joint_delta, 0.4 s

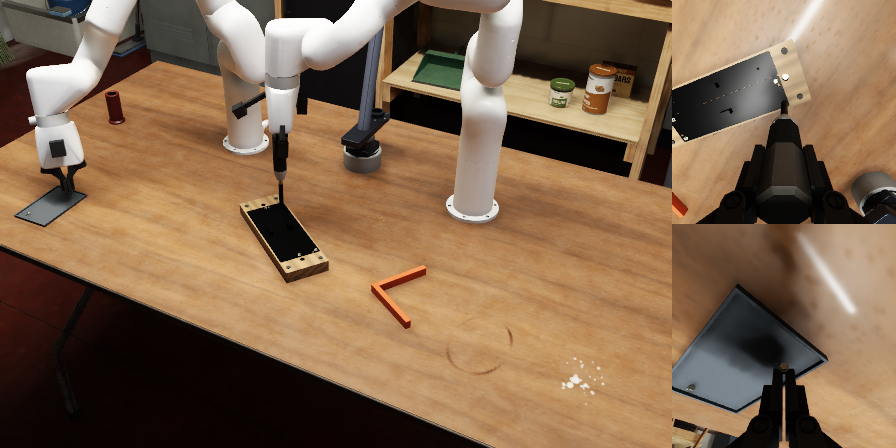R joints -28 20 -3 126 28 35 79, 495 -556 47, 18 19 -97, -73 69 0, 2. L joints 65 -3 -6 127 -1 52 4, 295 -59 193, 4 -5 -100, -83 -56 0, 30. Camera 1548 773 1049, -71 -39 -58, -48 88 0

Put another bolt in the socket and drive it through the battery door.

R500500500500500500500498 L499497500488502515498470
